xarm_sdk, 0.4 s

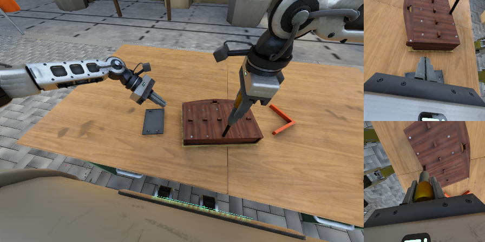R 362 -97 987, 0 -1 -100, 100 0 0, 34. L 447 164 863, 0 -74 -68, -100 0 0, 2. Base. Head 11 55. Camera 110 14 1242, 57 11 -82, 20 -98 0
right.set_servo_cartesian([362.0, -97.4, 986.8, 179.8, 0.3, 89.8])
right.set_gripper_position(263)
left.set_servo_cartesian([447.3, 164.1, 863.0, 179.9, -47.3, -90.0])
left.set_gripper_position(13)
base.move(0.0, 0.0, 0.0)
head.move(11.3, 54.8)

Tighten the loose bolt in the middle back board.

right.set_servo_cartesian([362.2, -98.2, 995.9, 179.8, 0.4, 93.0])
right.set_gripper_position(190)
left.set_servo_cartesian([447.8, 164.1, 862.7, 179.8, -47.3, -89.9])
left.set_gripper_position(0)
